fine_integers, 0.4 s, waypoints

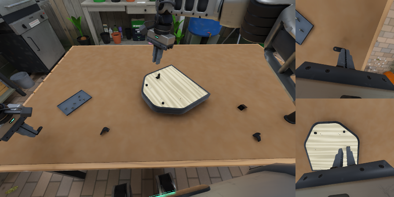R 581 -149 190, -4 12 -99, 85 53 3, 12. L 383 394 57, 1 -2 -100, -97 26 -2, 2. Base. Head -11 50. Camera 116 -15 487, 63 -13 -77, -19 -98 0
58085,-14851,19006,-14768,-26624,-1375,1184,38323,39351,5692,19096,-24901,369,211,0,0,0,-1961,8733

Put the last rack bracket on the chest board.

53154,-9357,24222,-7814,-27104,-5472,1184,38938,32327,10922,15669,-26874,2038,0,-9,-1,-2,-1989,8713
